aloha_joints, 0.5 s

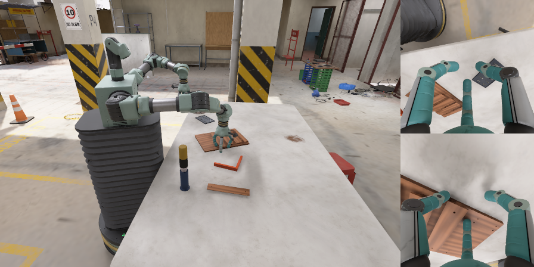R joints 97 15 -124 73 -93 72 25, 580 -112 24, 0 0 -100, -99 -11 0, 71, tips 0 -44 147, 38 22 146, -38 22 146. L joints 125 62 -126 118 -107 94 111, 414 341 170, 0 0 -100, 0 100 0, 36, tips 0 26 147, 22 -13 146, -22 -13 147. Torso joints 295. Base. Camera 228 -1167 702, 18 87 -47, 98 -20 0
[2.182, 1.086, -2.203, 2.053, -1.862, 1.648, 1.932, 0.25, 0.000, 0.026, 0.147, 0.022, -0.013, 0.146, -0.022, -0.013, 0.147, 1.692, 0.267, -2.164, 1.277, -1.621, 1.264, 0.437, 0.50, 0.000, -0.044, 0.147, 0.038, 0.022, 0.146, -0.038, 0.022, 0.146, 0.295, 0.000, 0.000, 0.000]

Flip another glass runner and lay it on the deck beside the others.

[2.182, 1.086, -2.203, 2.054, -1.862, 1.648, 1.932, 0.25, 0.000, 0.025, 0.147, 0.022, -0.013, 0.147, -0.022, -0.013, 0.146, 1.689, 0.225, -2.155, 1.268, -1.621, 1.270, 0.470, 0.50, 0.000, -0.043, 0.147, 0.038, 0.021, 0.146, -0.038, 0.021, 0.146, 0.295, 0.000, 0.000, 0.000]
